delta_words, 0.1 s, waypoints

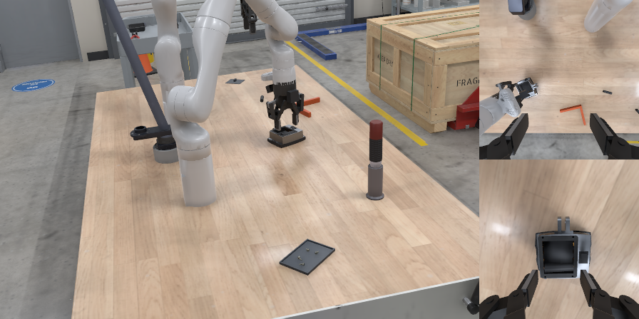R 99 674 1755, 0 100 0, 85 0 52, 62. L 1 393 1941, 0 100 0, -20 0 98, 85. Camera 753, -4 41 91, 100 9 0

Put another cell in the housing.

R left 1 up 5 tipaway 0
